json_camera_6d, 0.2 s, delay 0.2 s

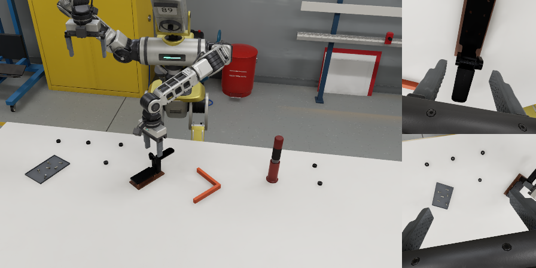R -417 -297 1427, -3 81 59, 100 3 0, 110. L -183 59 1495, -2 81 59, -71 -43 56, 62. Base. Camera 1055, 2 -81 -59
{"right": {"position": [-0.417, -0.297, 1.427], "rotation": [0.024, -0.587, 0.809, 0.999, 0.035, -0.005], "gripper": 0.110}, "left": {"position": [-0.183, 0.059, 1.495], "rotation": [-0.703, 0.403, -0.585, -0.710, -0.427, 0.559], "gripper": 0.062}, "base": [0.000, 0.000, 0.000]}

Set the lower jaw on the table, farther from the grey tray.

{"right": {"position": [-0.417, -0.297, 1.427], "rotation": [0.024, -0.587, 0.809, 0.999, 0.035, -0.005], "gripper": 0.110}, "left": {"position": [-0.182, 0.082, 1.510], "rotation": [-0.703, 0.404, -0.585, -0.710, -0.427, 0.559], "gripper": 0.062}, "base": [0.000, 0.000, 0.000]}
